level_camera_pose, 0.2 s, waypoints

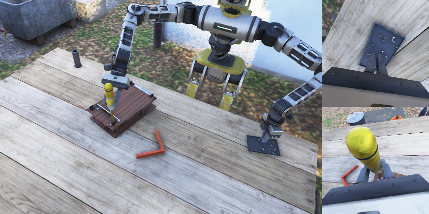R -176 711 740, -20 64 -74, -97 0 26, 33. L 547 881 712, 0 100 0, 4 0 -100, 8. Base. Camera 921, 4 70 71, 100 -6 0
R456678435480564426403500526033 L637720428500600500504500400008 B500500500

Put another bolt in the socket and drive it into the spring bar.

R456677435479564426404500527024 L639721431500600500498500400009
